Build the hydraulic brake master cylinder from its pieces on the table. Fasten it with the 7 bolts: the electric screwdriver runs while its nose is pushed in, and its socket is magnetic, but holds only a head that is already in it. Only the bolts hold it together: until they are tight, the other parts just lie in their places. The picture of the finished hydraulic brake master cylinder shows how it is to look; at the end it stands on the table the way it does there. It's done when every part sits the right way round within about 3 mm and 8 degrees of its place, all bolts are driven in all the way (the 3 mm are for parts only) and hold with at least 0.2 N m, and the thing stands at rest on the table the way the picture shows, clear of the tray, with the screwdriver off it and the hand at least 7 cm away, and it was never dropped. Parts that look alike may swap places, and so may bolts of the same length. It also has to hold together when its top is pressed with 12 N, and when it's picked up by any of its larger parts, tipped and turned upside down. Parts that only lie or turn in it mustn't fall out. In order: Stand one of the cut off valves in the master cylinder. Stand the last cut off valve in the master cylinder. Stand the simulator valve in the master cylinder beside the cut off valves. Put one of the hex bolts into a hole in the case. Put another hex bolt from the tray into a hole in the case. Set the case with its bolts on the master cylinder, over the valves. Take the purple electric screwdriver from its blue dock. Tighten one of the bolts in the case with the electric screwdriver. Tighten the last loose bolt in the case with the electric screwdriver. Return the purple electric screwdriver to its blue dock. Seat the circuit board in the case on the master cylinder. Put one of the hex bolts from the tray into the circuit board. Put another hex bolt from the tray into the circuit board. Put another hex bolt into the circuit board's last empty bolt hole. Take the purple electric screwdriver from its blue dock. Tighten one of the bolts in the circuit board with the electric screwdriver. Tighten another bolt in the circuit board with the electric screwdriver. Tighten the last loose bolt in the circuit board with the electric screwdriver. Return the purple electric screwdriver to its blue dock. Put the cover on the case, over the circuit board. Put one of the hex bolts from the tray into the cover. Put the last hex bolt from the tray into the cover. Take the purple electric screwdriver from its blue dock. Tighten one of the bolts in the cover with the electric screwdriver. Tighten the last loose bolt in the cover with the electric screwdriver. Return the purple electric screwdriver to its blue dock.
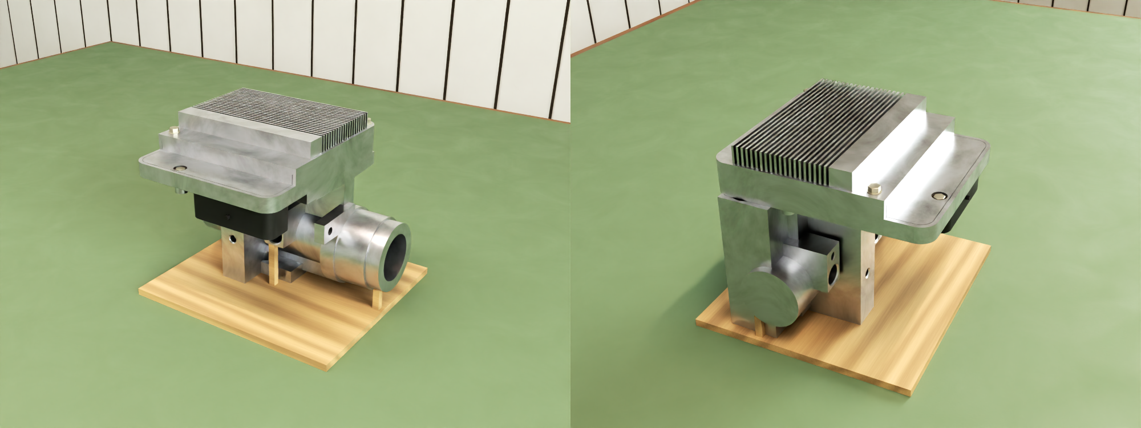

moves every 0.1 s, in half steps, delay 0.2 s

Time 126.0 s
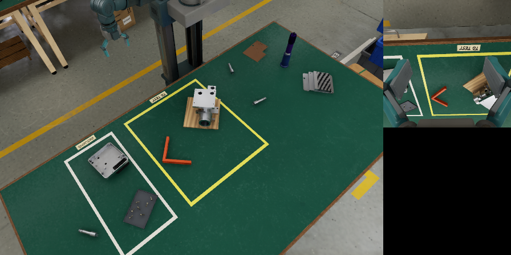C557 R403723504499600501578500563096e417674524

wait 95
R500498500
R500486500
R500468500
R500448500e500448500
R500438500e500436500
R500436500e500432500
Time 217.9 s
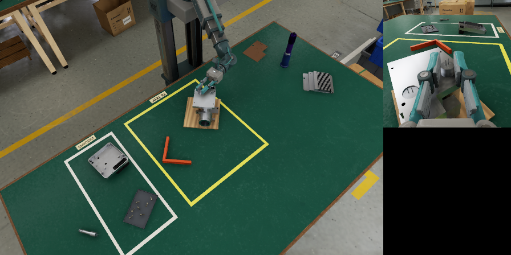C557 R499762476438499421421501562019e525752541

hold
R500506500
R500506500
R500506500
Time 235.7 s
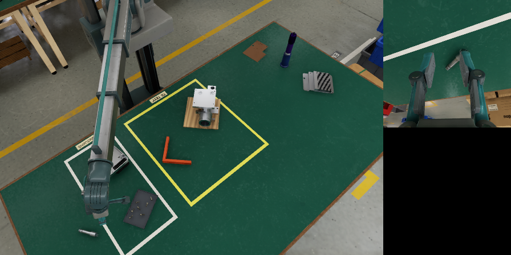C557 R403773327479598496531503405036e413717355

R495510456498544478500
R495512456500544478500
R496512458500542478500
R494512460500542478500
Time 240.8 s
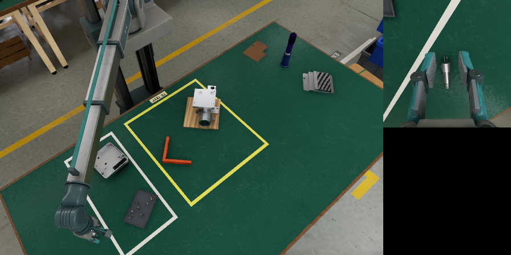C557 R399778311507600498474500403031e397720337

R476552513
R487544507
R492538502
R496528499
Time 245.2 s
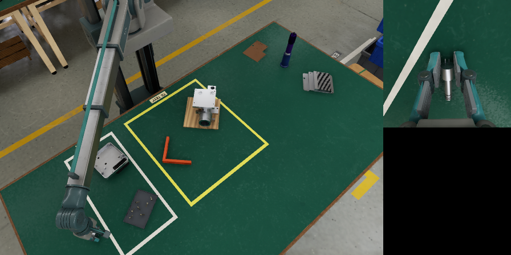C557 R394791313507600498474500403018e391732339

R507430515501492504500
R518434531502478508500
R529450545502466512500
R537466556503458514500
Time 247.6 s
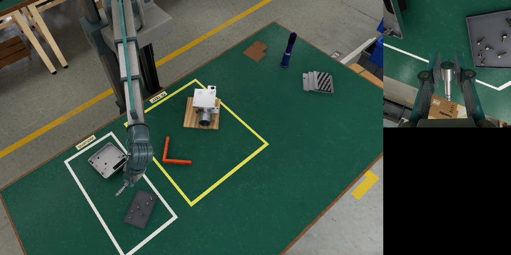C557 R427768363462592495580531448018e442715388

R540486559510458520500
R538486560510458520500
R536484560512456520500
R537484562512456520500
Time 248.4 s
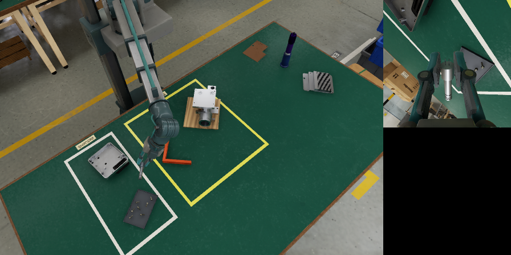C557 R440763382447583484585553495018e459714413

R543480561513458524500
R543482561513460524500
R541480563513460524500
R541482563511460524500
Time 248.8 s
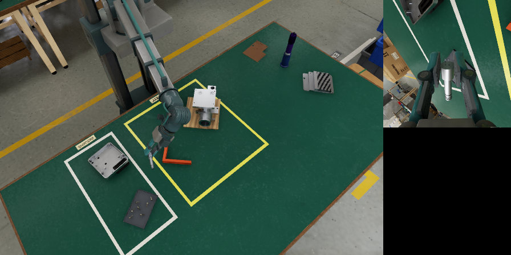C557 R446760391442578477577562515018e468715427

R541482565511460526500
R543484563511460526500
R543482561512462528500
R544482561512462528500
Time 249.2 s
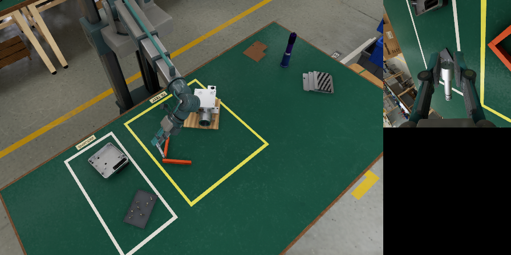C557 R453757402437571467560571538018e475715441

R545482563512462528500
R547484564512462528500
R547484564510464529500
R547484564510464531500
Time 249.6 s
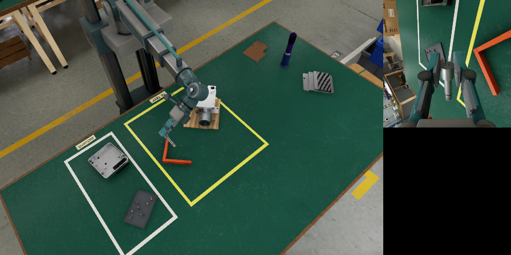C557 R461754412435563458538575554018e482716455

R545482563510464531500
R547480564510464531500
R548480566510464533500
R548480566508466533500
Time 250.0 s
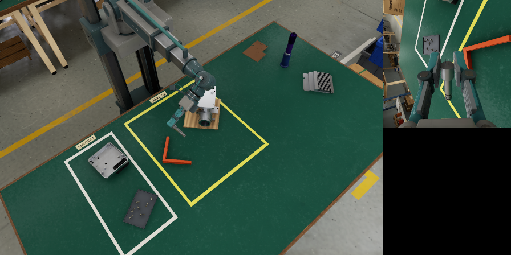C557 R467752421435556449516576562018e488718469

R548480566508466533500
R546480566508466533500
R546480566509466535500
R546480568507468535500
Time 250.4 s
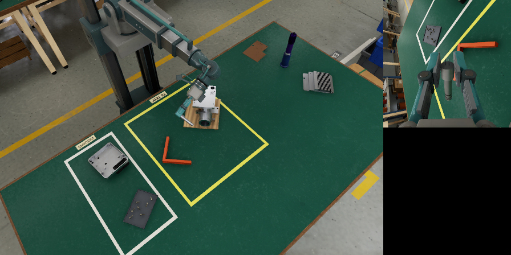C557 R475748432436547439490573567018e492719483

R546480568505468538500
R546482568505470538500
R546482566505470538500
R548484566505470538500
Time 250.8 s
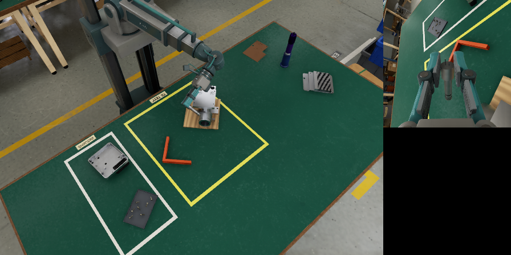C557 R484745444441537428460564565018e496720497

R550486566503470538500
R554488567504472540500
R554490567502472540500
R554492567502474540500
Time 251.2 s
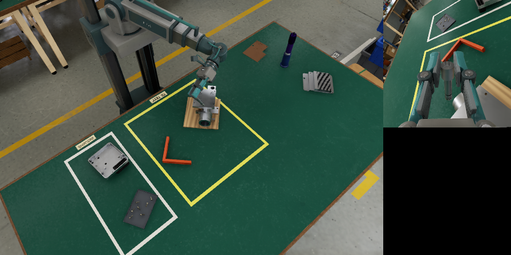C557 R492742455447527419437551558018e499723510

R552492567500474541500
R550494568498474541500
R550494570498474541500
R548494570498474541500
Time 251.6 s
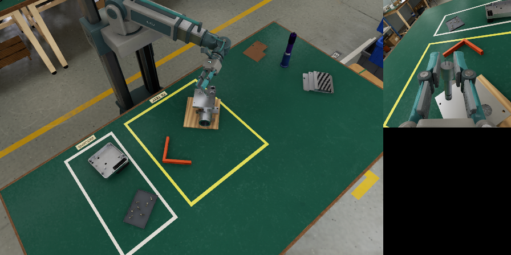C557 R501741466455516412419534548018e503726523

R548496570496476542500
R546502566496478542500
R543508561495480538500
R531516545495486527500
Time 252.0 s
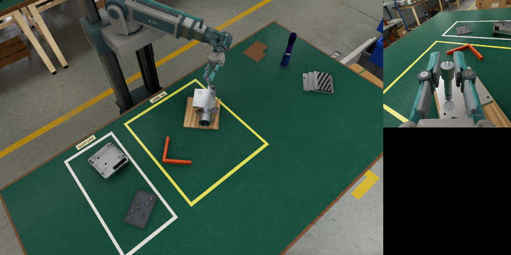C557 R509740477465505406407514535018e505730535

R519524525
R508522511
hold
hold
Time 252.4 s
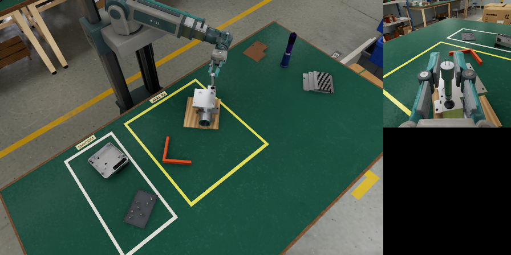C557 R514743484472498404404501528018e506736543

hold
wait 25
R500506498500500502500
R500514498503500504500
R500526498
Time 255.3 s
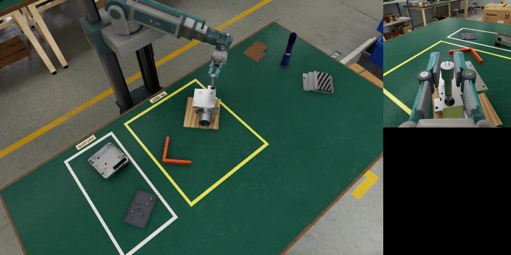C557 R514744484472498404404501528018e506737543

R500536500
R500540500
R500536502
R500524502
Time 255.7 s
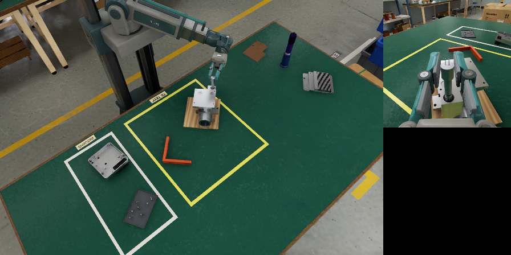C557 R514747484472499404404499528018e506740543

hold
R500506500
hold
hold
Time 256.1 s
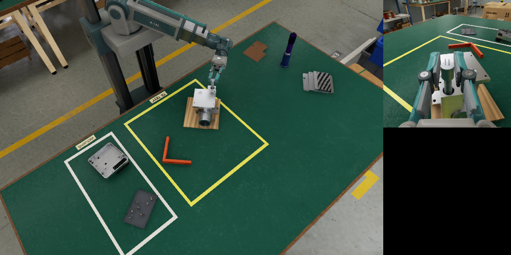C557 R514752484472499404404499528018e506744543

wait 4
R500502500
R500504500
R500506500
hold
R498504500
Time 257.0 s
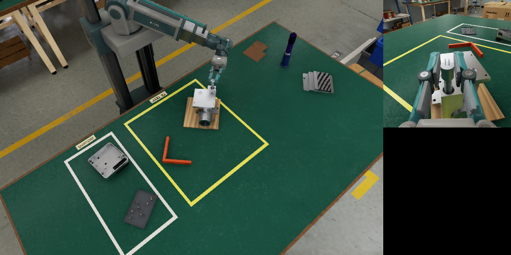C557 R514753484472499404404499528018e506744543

hold
R500502498
R500502500
hold
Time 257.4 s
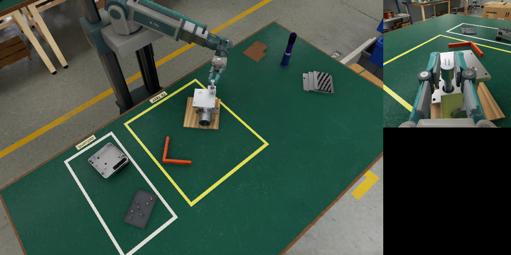C557 R514754484472499404404499528018e506745543

R500504500
hold
R498504500502500498500
hold
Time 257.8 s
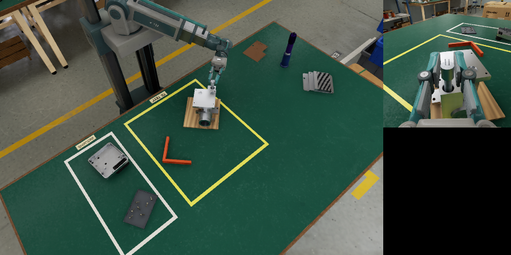C557 R514754484472499404404499528018e506745543

hold
R500500500
hold
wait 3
R500502500
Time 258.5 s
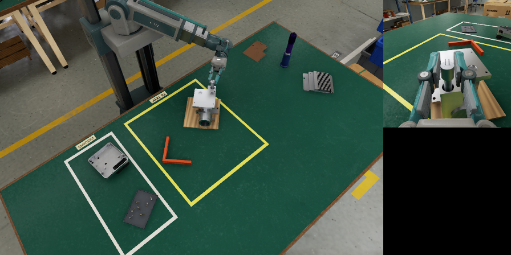C557 R513754484472500404404500528018e506745543

R500506502
R500508502
R500508502
R502510500
R502512500
R502514500
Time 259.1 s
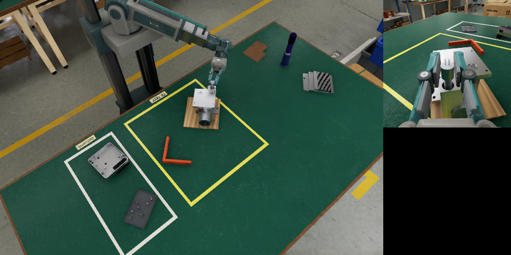C557 R514756484472500404404500528018e506746543

R500514500
R500516498
R500516498
R502514498
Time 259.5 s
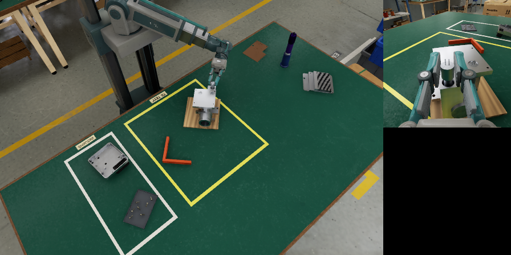C557 R514758484472500404404500528018e507748543

R502512500
R502512500
R502514500
R502514500
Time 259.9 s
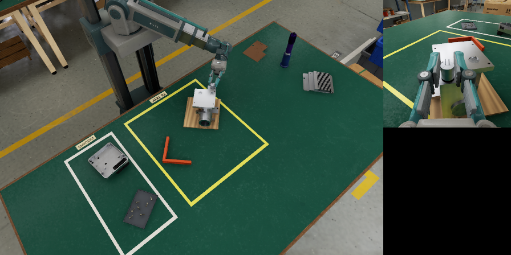C557 R514760484472500404404499528018e507750543

R500500500
hold
hold
R502496498
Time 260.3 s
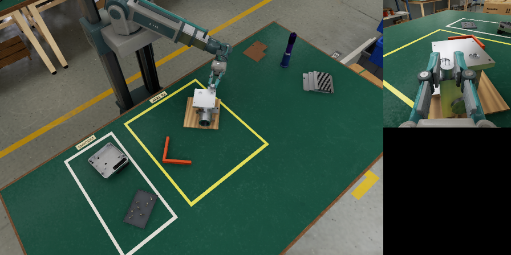C557 R514762484472500404404500528018e507751543

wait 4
R500500500
R498502502
R496502503
R494504503
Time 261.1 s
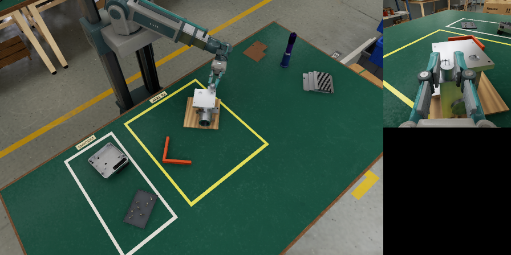C557 R514761484472500404404500528018e507750543

R494504501
R496504499
R495502497
R497500496
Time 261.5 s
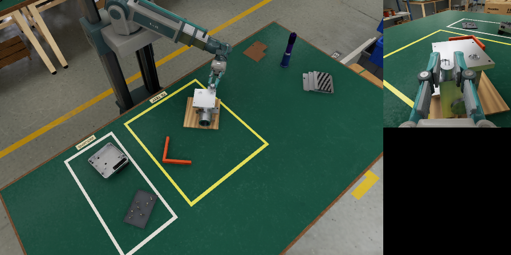C557 R514761484473500404404500527018e506751543

R499500496
R501500496
R504500497
R504502499
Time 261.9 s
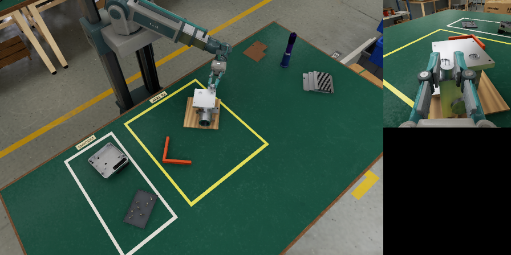C557 R514761484472500404404500528018e506751543

R502502502
R502504502
R501504504
R498502502
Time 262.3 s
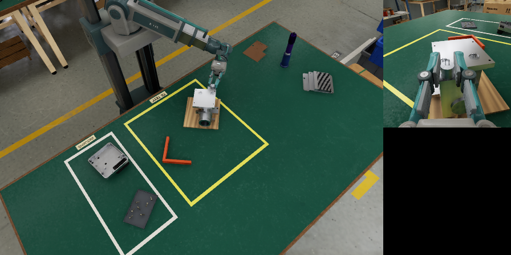C557 R514761484472500404404500528018e507751543

hold
R498500498
hold
hold
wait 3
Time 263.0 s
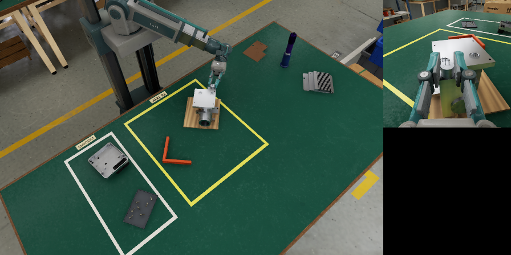C557 R514762484472500404404500528018e507751543

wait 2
R498502500
R498504500
R500506500
R500508500
hold
R500506500
R500506500
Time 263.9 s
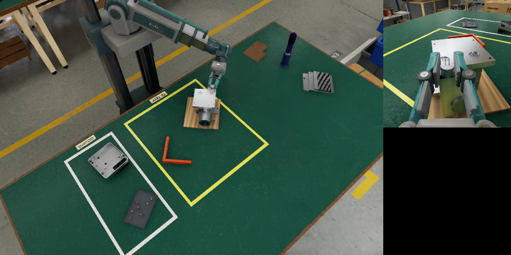C557 R514763484472500404404500528018e507752543

hold
hold
hold
hold
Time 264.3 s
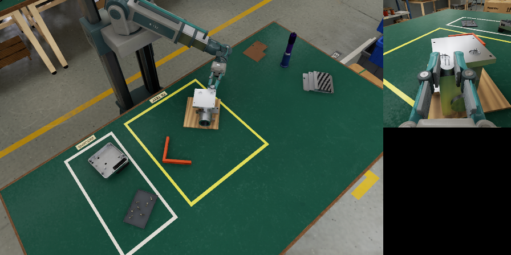C557 R514764484472500404404500528018e507753543

R500500500
hold
hold
R500500500500500500515
R500500500500500500509
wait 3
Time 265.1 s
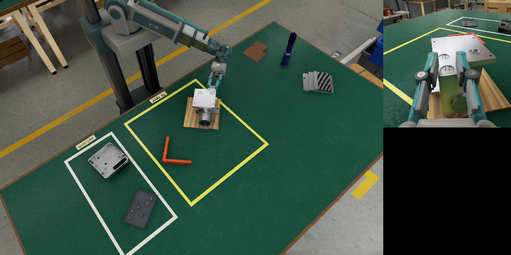C557 R514764484472500404404500528032e507753543

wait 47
R500498500
R500488500
R498476500
R498462498505504493500
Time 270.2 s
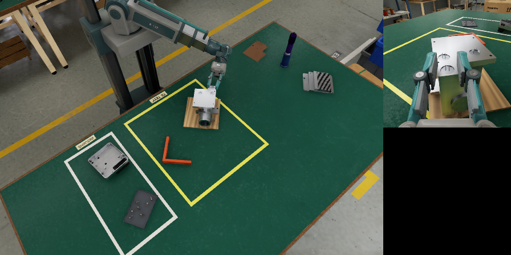C557 R514764484472500404404500528028e507753543

R498456498509510486500
R498464498514516479500
R498478498519522474500
R498490498521526469500
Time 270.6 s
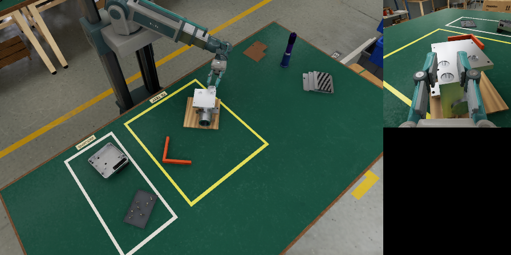C557 R513760484471502404404501529028e507748543

R500496498522526467500
R498496498522528467500
R498496498522526467500
R498496498522528467500
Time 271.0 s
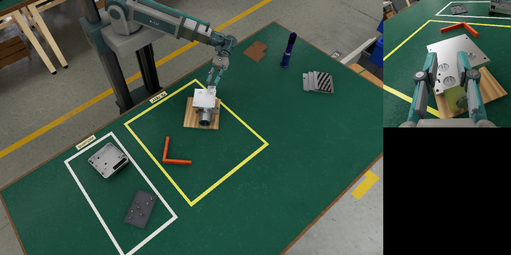C557 R513756484460519410410513542028e512738540

R500496498522526467500
R500496500522526465500
R500496500522526465500
R500498498522526467500
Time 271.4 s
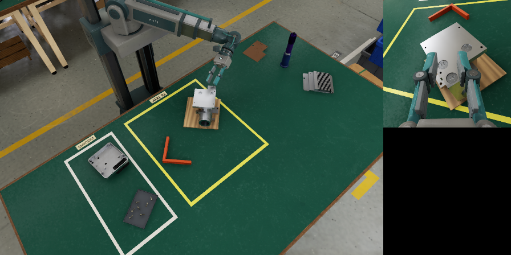C557 R513755483453537420421523557028e515729534

R500498498524526467500
R500498498524528467500
R500498498522528467486
R500498498522528467500
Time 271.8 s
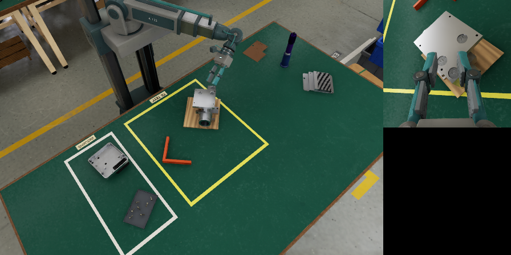C557 R512755483451556433436528571028e516720528

R500500498522526467500
R500500500522526465500
R500500500522526465500
R500500500522526467500
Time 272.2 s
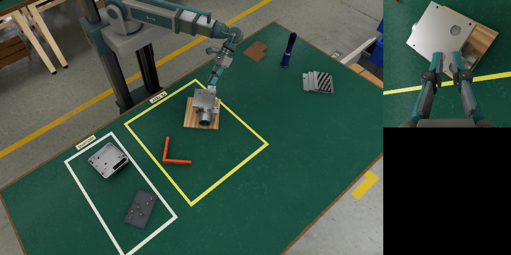C557 R512754483453570447451529582013e515712521

R500502500524526467500
R502502498524526467500
R502500498524526465500
R502500498522526467500
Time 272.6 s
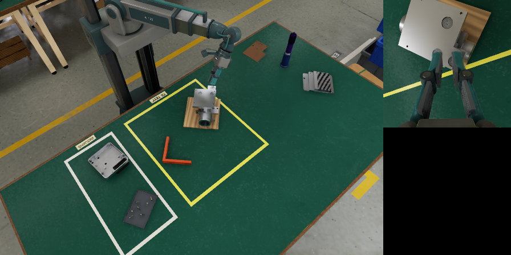C557 R512755483463586465471526592014e510706513

R502500500522528467500
R502502500522528467500
R502502498522528465500
R502502498522526465500
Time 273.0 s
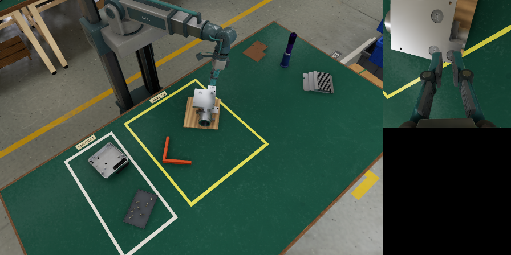C557 R512755482476595481490517598014e504702506

R502504498522524467500
R502514498516518477500
R500522498509512486500
R500520500
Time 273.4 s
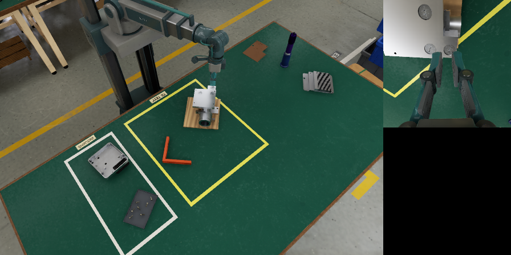C557 R512755482491599493505507600014e496700499

R500512500502502498500
hold
hold
hold
